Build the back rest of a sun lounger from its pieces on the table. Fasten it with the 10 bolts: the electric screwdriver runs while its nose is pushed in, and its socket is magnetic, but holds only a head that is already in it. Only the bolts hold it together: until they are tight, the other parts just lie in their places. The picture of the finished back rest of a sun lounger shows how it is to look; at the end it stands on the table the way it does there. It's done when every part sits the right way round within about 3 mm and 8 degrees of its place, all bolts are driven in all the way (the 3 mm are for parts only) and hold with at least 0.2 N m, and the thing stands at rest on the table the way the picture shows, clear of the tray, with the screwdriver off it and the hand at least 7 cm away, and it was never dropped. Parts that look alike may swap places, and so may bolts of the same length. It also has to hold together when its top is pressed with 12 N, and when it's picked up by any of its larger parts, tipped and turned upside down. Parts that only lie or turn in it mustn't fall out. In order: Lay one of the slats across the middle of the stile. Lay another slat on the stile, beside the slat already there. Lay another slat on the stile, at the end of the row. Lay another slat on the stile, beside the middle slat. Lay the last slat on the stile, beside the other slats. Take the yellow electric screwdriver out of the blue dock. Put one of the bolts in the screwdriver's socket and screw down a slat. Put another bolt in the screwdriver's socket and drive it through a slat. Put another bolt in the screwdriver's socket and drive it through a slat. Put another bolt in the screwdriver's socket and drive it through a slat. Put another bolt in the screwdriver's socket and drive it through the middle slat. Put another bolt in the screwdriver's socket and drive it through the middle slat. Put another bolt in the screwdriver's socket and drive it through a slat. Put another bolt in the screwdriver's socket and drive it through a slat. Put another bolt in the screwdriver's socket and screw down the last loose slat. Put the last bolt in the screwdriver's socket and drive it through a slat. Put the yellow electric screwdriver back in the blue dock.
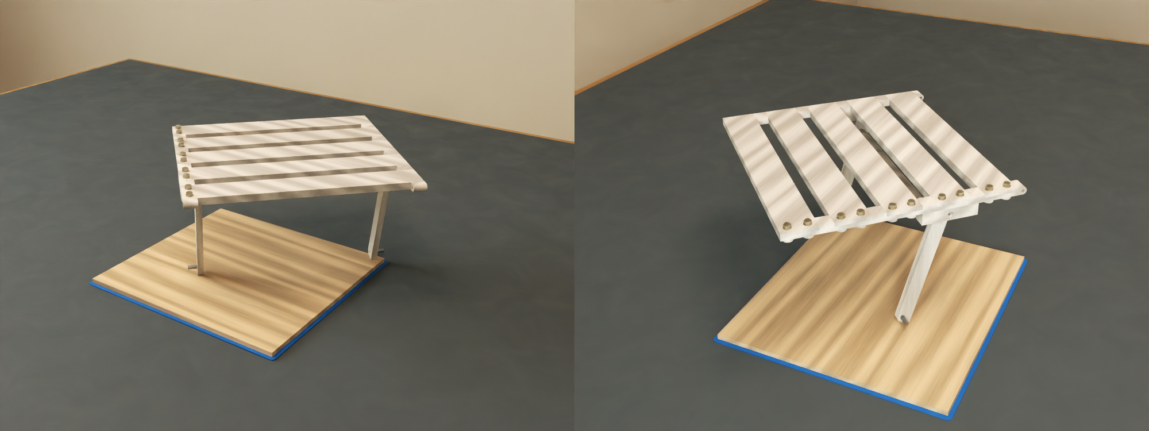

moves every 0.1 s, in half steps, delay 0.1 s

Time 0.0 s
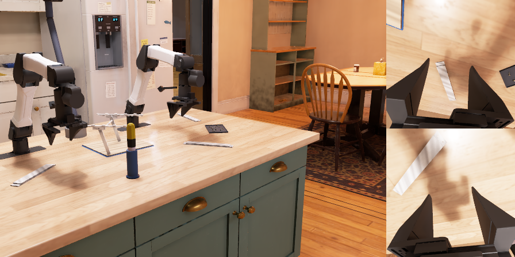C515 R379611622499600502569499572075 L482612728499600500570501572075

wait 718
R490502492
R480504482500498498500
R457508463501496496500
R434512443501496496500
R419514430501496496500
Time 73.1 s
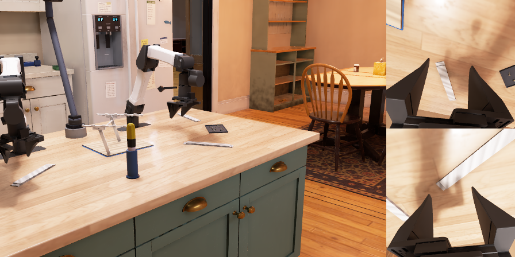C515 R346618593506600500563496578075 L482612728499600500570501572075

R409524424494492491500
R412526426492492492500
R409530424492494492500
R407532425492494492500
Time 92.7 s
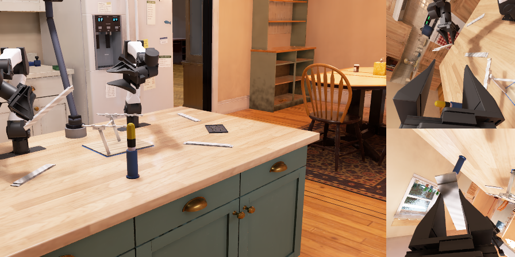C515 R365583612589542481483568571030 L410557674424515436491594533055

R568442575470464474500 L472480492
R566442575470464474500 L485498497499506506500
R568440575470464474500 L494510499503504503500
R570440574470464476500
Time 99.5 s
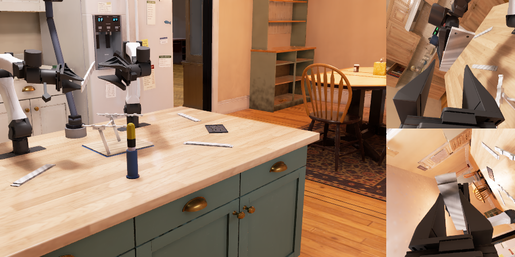C515 R399558644597509522486596523030 L404552671422507438486595528055

L468502460491500496500
L470498466491498498500
L473496473
L482496482
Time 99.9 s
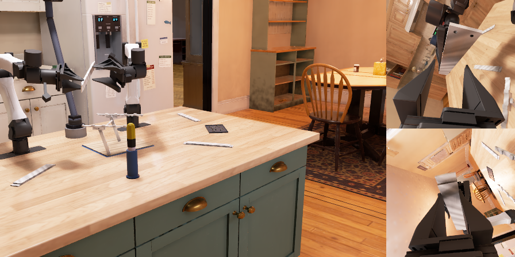C515 R399558644597509522486596523030 L400553666422506437487596525055

L491498486
hold
hold
hold
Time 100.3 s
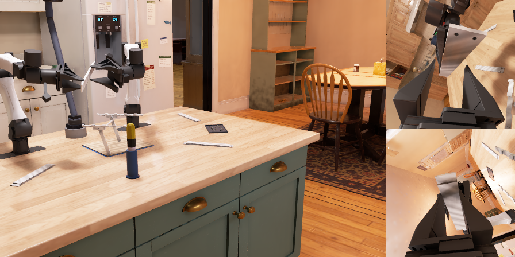C515 R399558644597509522486596523030 L398553665422506437487596524055

L496496493498500500460
hold
hold
hold
hold
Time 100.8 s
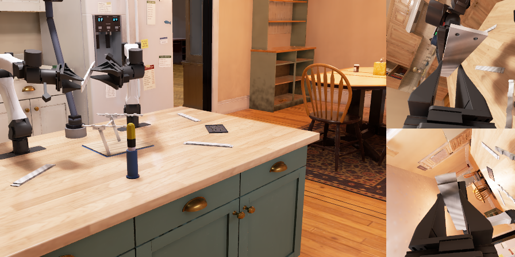C515 R399558644597509522486596523030 L398553664422506437487596524030

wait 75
R502486500497500497525
R502488500
R502490500 L497500495
R502496500500500498500
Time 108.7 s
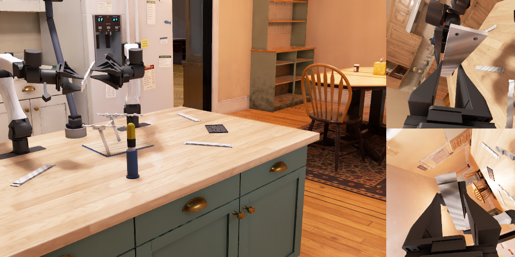C515 R399557644597508522487597522054 L398553664422506437487596524030

R498500498500500500500 L497500497
R488502501 L500500498
R474502502 L504500501
R458496497498500500500 L510500510499500496500
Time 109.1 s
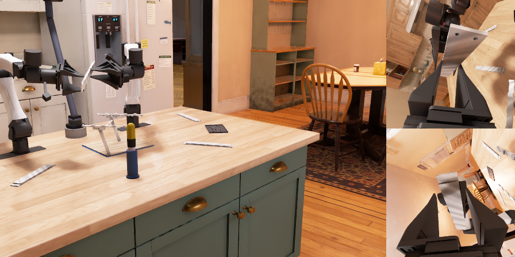C515 R399557644597508522487597522055 L398553665422505437487596524030

R451492493 L517504519497498488500
R457494493498500500500 L526512525492496475500
R468492495 L529516528485494462500
R480486500 L527522531483496451500
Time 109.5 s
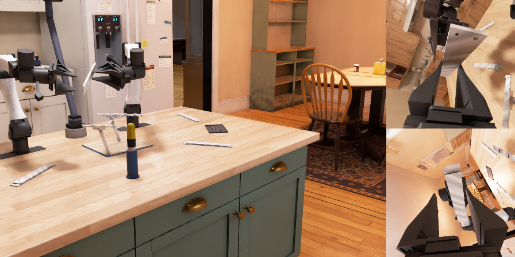C515 R392557642597509521486597522055 L400556666423510437493597524030

L520528536483498442500
L511532541484502438500
L508534543486504438500
L511534539486506438500
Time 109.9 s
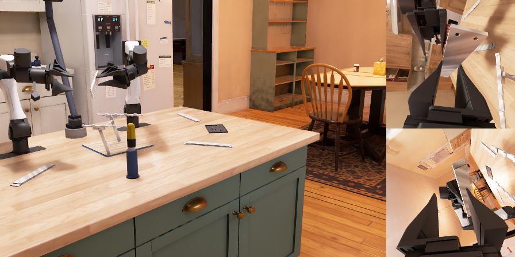C515 R390557642597509521486597522055 L403564672430529435523596518030

L512534536488506439500
L515536538490508439500
L517538539492508438500
L519538541492508438500
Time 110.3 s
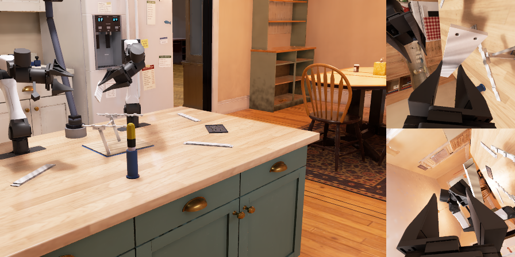C515 R390557642597509521486597522055 L406573678442549436556582512030

L519536541494510438500
L519538539494510438500
L520544536496510437500
L522544534496508437500
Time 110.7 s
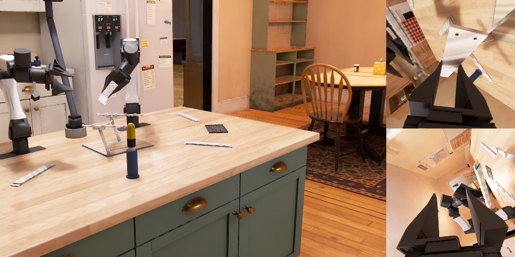C515 R390557642597509521486597522055 L410580684459565436582557506030

L524542532496508437500
L524538534497510439500
L526538533495510440500
L525538531495510442500
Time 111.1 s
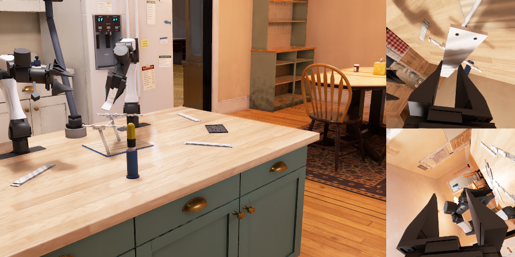C515 R390557642597509521486597522055 L414588689482576437597524501030

L523536528494510446500
L517528521495508458500
L511518514495506470500
hold
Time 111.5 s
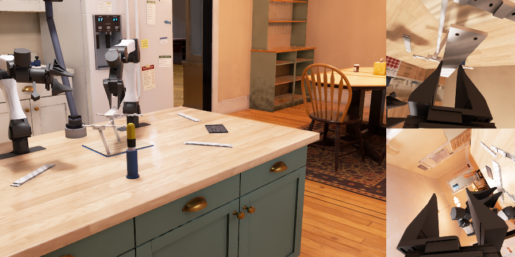C515 R390557642597509521486597522055 L418595694503577437600492496030

L502500502
hold
hold
hold
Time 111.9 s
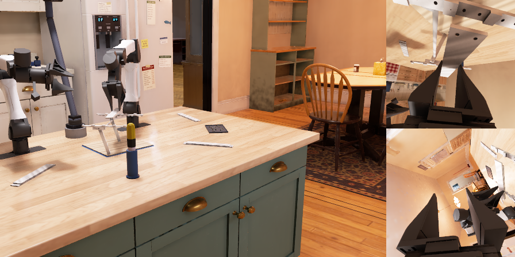C515 R390557642597509521486597522055 L419597695507577437599486494030

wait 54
L502498498497500497500
L503512495499502494500
L505526493502504489500
L506534490501506487500
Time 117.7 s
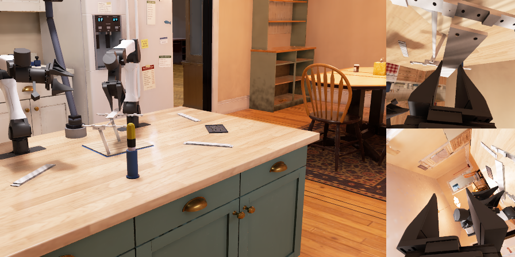C515 R390557642597509521487597522055 L419597695508577437599485494030

L504534491501506487500
L503530495
L502522502501504494500
L501512506
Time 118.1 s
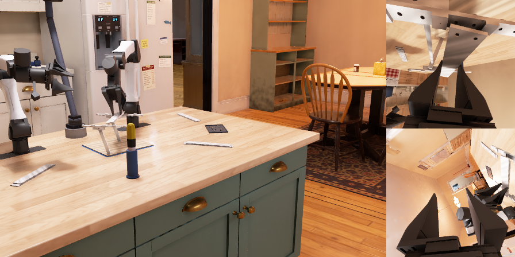C515 R390557642597509521487597522055 L420602694511577437598480491030

L501506512
L502506516503500497500
L502510518505500497500
L502514520511500495500
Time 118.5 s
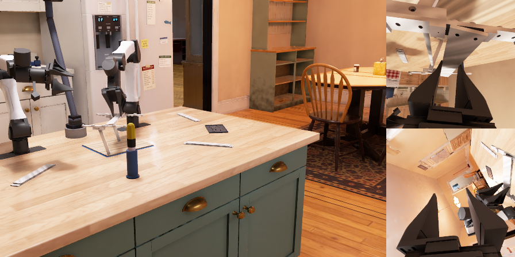C515 R390557642597509521487597522055 L420603695511577437597479491030

L501518522514500497500
L502522526518500498500
L502526528522500497500
L501528533522500497500
L497528531520502500500
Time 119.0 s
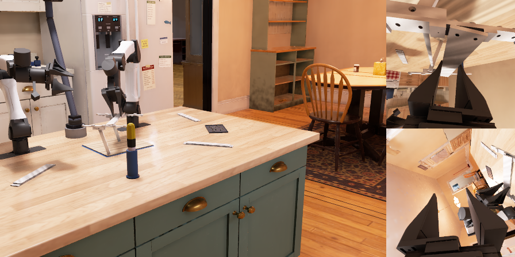C515 R390557642597509521487597522055 L420603695511578438597479491030

L490526527517502502500
L480522521515504505500
L470518513512506508500
L465516508510506508500
L462516506508508510500
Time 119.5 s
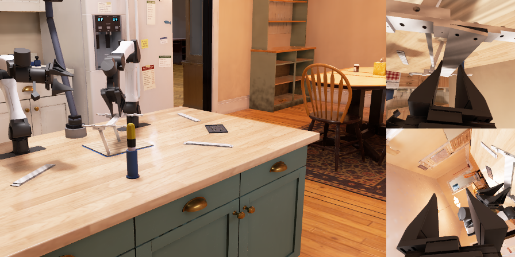C515 R390557642597509521487597522055 L419603695510578439597480490030

L462516506507508513500
L467514507508508519500
L469514509508506525500
L470516511509506529500
L470516513509506531500
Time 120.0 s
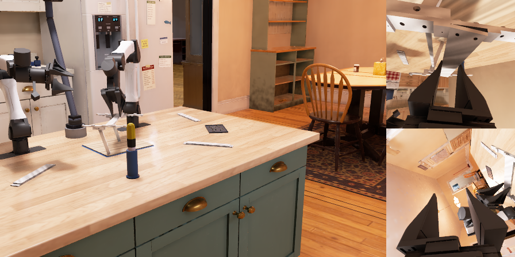C515 R390557642597509521487597522055 L419604695509579439598482490030

L471520515511506530500
L475524518512506526500
L484526520512502518500
L493528522514502507500
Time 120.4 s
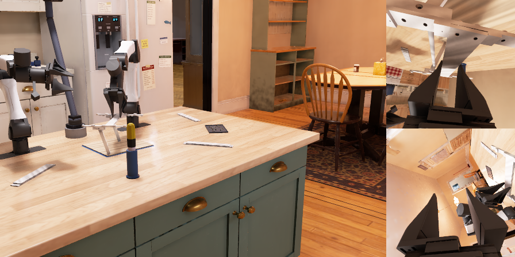C515 R390557642597509521487597522055 L419604695501580440599491490030

L497530523515502503500
L497530523515502501500
hold
hold
hold
hold
hold
hold
hold
hold
hold
hold
hold
hold
hold
hold
hold
hold
hold
hold
hold
hold
hold
hold
hold
hold
hold
hold
hold
hold
hold
hold
hold
hold
hold
hold
hold
hold
hold
hold
hold
hold
hold
hold
hold
hold
hold
hold
hold
R498492502
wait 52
L497526521513502501500
L495522515510502500500
L496518509506502501514
L495514505504502501506
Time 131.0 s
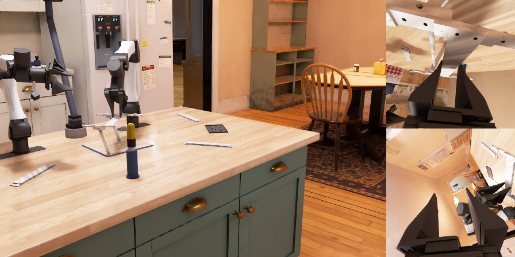C515 R390556642597509521487597522055 L419604695500580440599492490030

L494510501
L496508501
L498504500502500502500
L497490497
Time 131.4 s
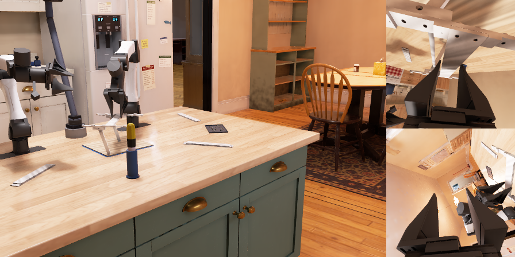C515 R390556642597509521487597522055 L419605695500580441599492490036

L497474495498500500500
L507456494498496500500
L521446495498492502500
L547448498501482504500
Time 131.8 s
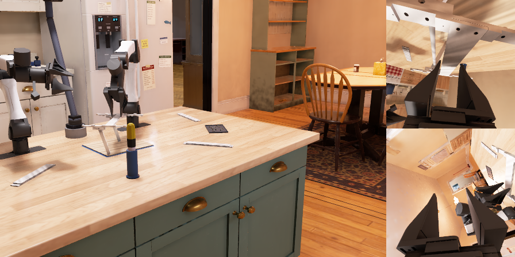C515 R390556642597509521487597522055 L419602694501580440599492491036

L578456499502470508500
L604472505504460507500
L615484511504454509516
L620496516506452509500
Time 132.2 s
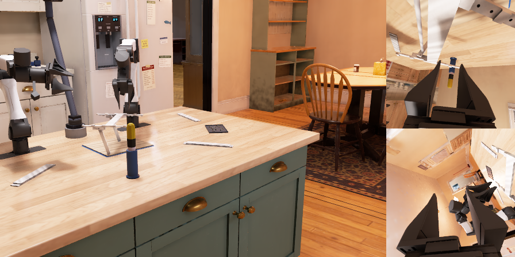C515 R390556642597509521487597522055 L431594694508580441600495505036

L623504517506452509500
L624514515504450507500
L624526513503450505500
L624536513505450505500
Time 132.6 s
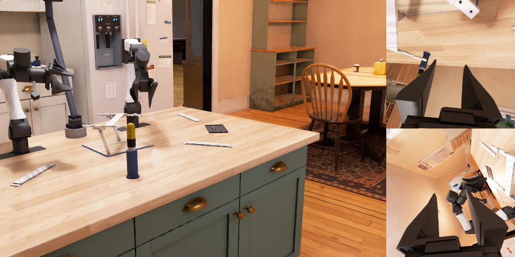C515 R390556642597509521487597522055 L451595697520583447594498533052

L626544513505452505500
L626550513505452505500
L622556514505452503500
L616566515505450503500
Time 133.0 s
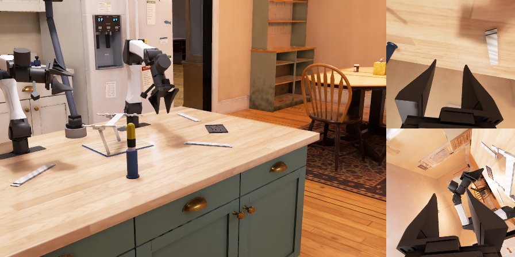C515 R390556642597509521487597522055 L472602700531585458581499558052

L613574518506450501500
L609578519506450499500
L604578518505448497500
L600574514503448497500
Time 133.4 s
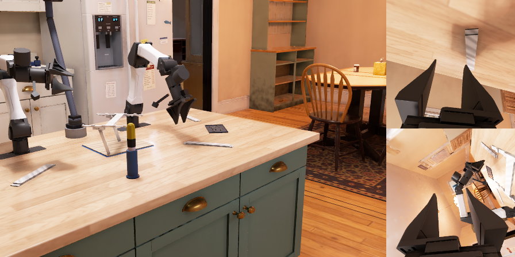C515 R390556642597509521487597522055 L490615704539588472562498579052

L591570514503452495500
L578560509501460496500
L559548505501470496500
L539530501501480496500
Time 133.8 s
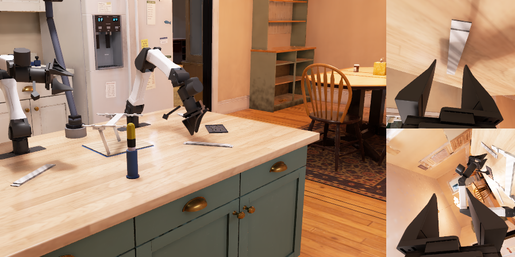C515 R390556642597509521487597522055 L504627706546587486538495592052

hold
L514506499500494498500
hold
hold
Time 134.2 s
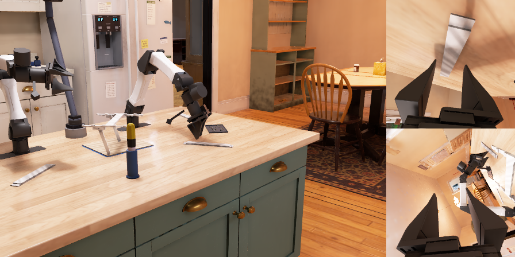C515 R390556642597509521487597522055 L508630707548587490531494595052

hold
hold
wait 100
L512510497
L516518496502500500500
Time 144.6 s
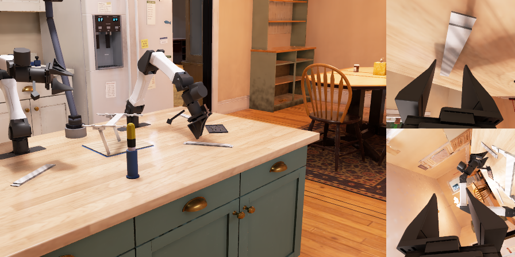C515 R390556642597509521487597522055 L508630707548587490531494595052

L520528496504500499500
L521534495
L520532496
L516526496502500500500
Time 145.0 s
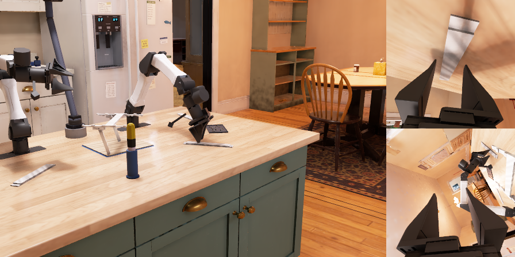C515 R390556642597509521487597521055 L510635706547588491531492595052

L512518497
L507512494
L507506494500500498500
L507504494
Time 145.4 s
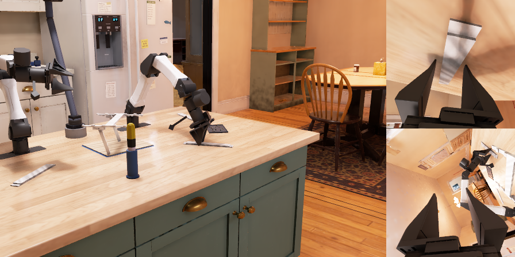C515 R390556642597509521487597521055 L510637706547588492532492595052

L507504494498500498463
hold
hold
L503506495
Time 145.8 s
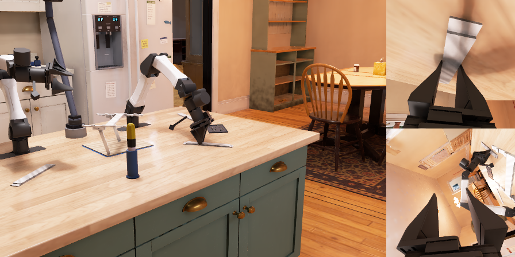C515 R390556642597509521487597521055 L510637705547588491532492595030

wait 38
R504496501502498500500 L503496497
R515498503509498502500 L503478495496500499500
R531502503522496505500 L498464490488500501500
R549508507535494511500 L492452481476500503500
R559510509546492514500 L486436472462502502500
R564510510551490515500 L479424462449502503500
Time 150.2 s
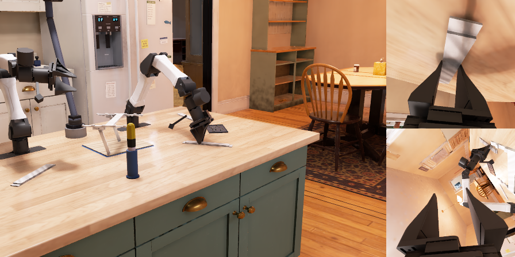C515 R394558643597509524483593533055 L509635704546588487532497595030

R564508512553490517500 L476420456444504504500
R567512514555492518500 L477422454440504505500
R568514518556492520500 L476424456440506505500
R568516520556492520500 L472426457438506508500
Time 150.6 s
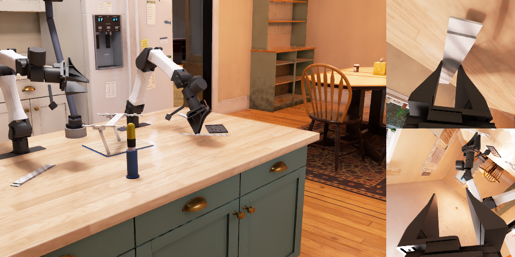C515 R404561645594511533471576559055 L505623697543581460534526590030

R568516520556490520500 L470424456438506506500
R566514522556490520500 L469424452436506506500
R566514522554490521500 L468424450436506506500
R566512522554488523500 L469422452436508506500
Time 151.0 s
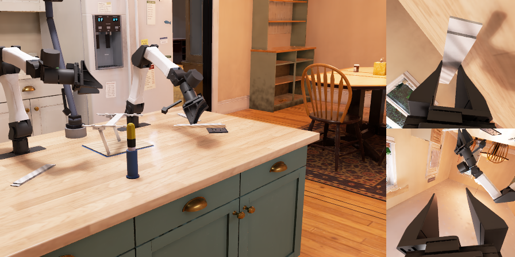C515 R415565648591510541459547578055 L500612689537564433535557574030

R566514522554488523500 L467422452438508506500
R564514522554490523500 L462428451438510508500
R564516522555490525500 L462430451441510509500
R564514522553488525500 L458428450441510509500
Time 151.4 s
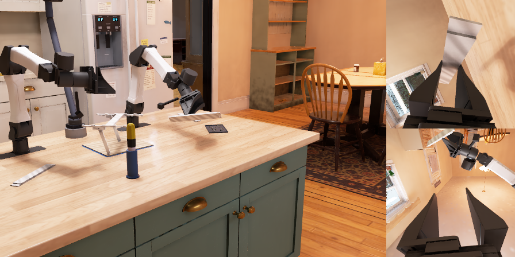C515 R427568652587507549450509586055 L494601679531535412533583544030

R566514522553488525500 L455426447440510507500
R567514524553488527500 L457434446440508507500
R567516526553488527500 L465452455451506509500
R567516526553488527500 L470468466463506508500
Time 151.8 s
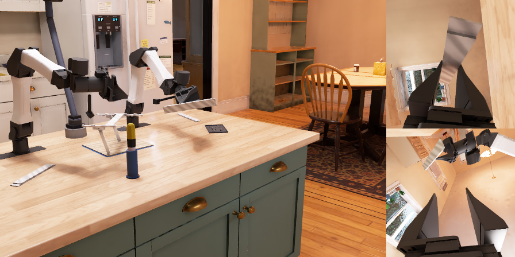C515 R437571655583504555447478582055 L489588672527506404532594515030

R567518526554488529500 L479480480475504506500
R567520526552488529500 L486492491
R569522525552488529500
R572524527551490527500
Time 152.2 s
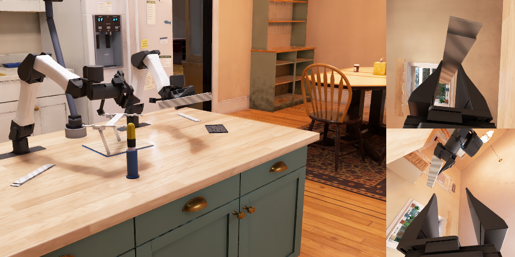C515 R448573659580499561449445566055 L486583667525490404529596498030

R572526527553490527500
R573530525553490527500 L497504497
R571534523551490527500
R566536522551490525500
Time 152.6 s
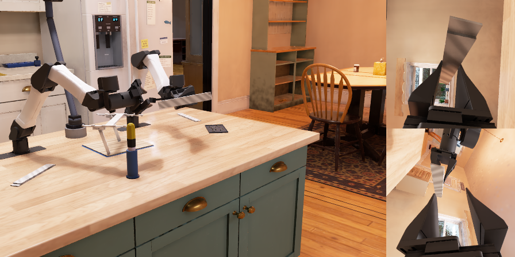C515 R459577663577493564457420542055 L485583667525490404529596498030

R555534518544490523500
R544530515535492517500
R531522511523496511500
hold
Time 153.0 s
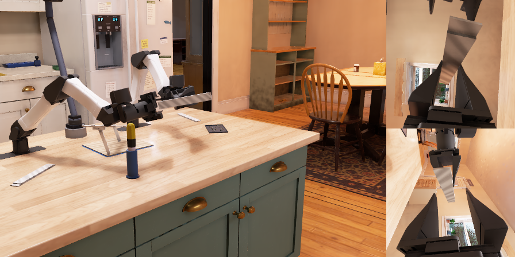C515 R469582666575486565468407517055 L485583667525490404529596498030

hold
R507506503
hold
hold
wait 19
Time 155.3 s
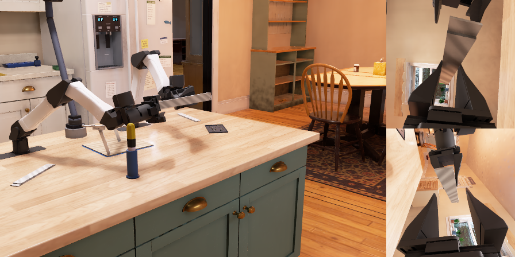C515 R470583667574485565470405512055 L485584667525491404529596498030

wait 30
R508510506502500502500
R512516516505500505500
R518518525506500507500
R524512534506502507500
R527506537505502505500
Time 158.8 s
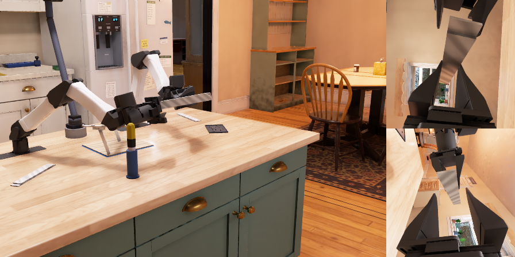C515 R472584669575485565472405511055 L485584667525491404529596498030

R528504533502502502500
R524504525
hold
hold
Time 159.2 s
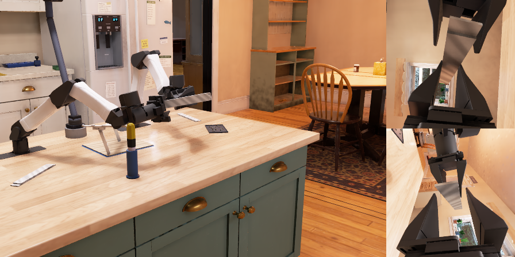C515 R475584674575485564473404509055 L485584667525491404529596498030

hold
R509508502500500500460
hold
hold
